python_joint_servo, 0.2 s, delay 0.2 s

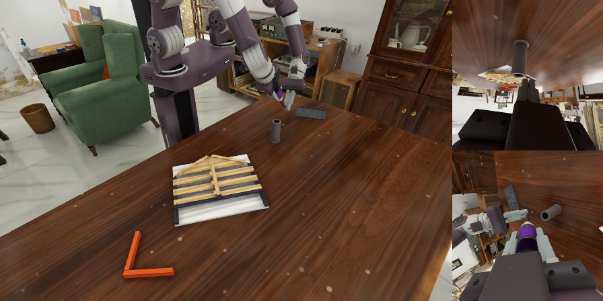R joints 2 16 42 91 62 47 -54, 447 -56 1021, 8 65 -76, 5 -76 -65, 35. L joints 3 33 55 69 70 49 24, 459 56 905, 7 -70 -71, 100 1 9, 1. Torso joints 776. Base. Camera 753 -846 1423, -44 64 -63, 84 53 -5
right.servo_j([0.034, 0.285, 0.732, 1.584, 1.087, 0.826, -0.945])
right.gripper.move(0.035)
left.servo_j([0.059, 0.582, 0.965, 1.198, 1.225, 0.854, 0.415])
left.gripper.move(0.001)
torso.move(0.776)
base.move(0.000, 0.000, 0.000)

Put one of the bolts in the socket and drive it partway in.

right.servo_j([0.029, 0.295, 0.742, 1.577, 1.105, 0.827, -0.962])
right.gripper.move(0.000)
left.servo_j([0.057, 0.581, 0.966, 1.197, 1.231, 0.862, 0.411])
left.gripper.move(0.000)
